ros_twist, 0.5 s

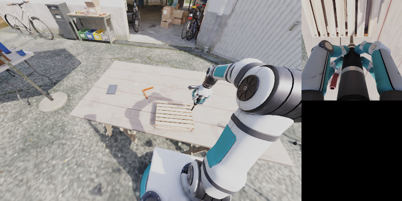R 564 -38 982, -1 3 -100, 68 -73 -3, 29, tips 0 -22 145, 22 -7 145, 13 18 145, -13 17 144, -21 -7 145. Base. Head 13 51. Camera 16 203 1578, 61 14 -78, 22 -97 0

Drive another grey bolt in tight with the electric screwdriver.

twist: {linear: {x: -0.012, y: -0.005, z: -0.001}, angular: {x: 0.00, y: 0.00, z: 0.00}}
gripper: {position: 0.014}
thumb: {thumb_x: 0.000, thumb_y: 0.000, thumb_z: 0.002}
index: {index_x: 0.000, index_y: 0.000, index_z: 0.000}
middle: {middle_x: -0.001, middle_y: 0.000, middle_z: 0.001}
ring: {ring_x: 0.000, ring_y: 0.000, ring_z: 0.000}
little: {little_x: 0.000, little_y: 0.000, little_z: 0.000}
cmd_vel: {linear: {x: 0.000, y: 0.000}, angular: {z: 0.000}}
head: {pan: 0.00, tilt: 0.00}
